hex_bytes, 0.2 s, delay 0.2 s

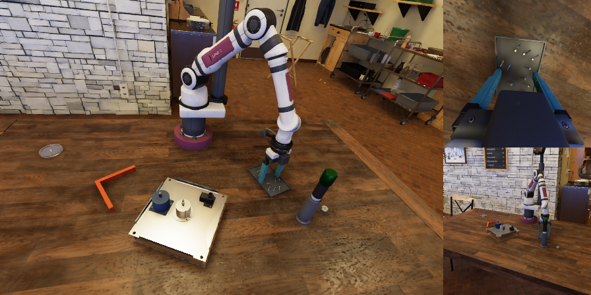R 242 548 531, 1 100 0, -88 1 -47, 70. Camera 1329, 7 62 78, 99 -11 0

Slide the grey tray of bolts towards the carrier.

7CB92680580380B8DD0CF
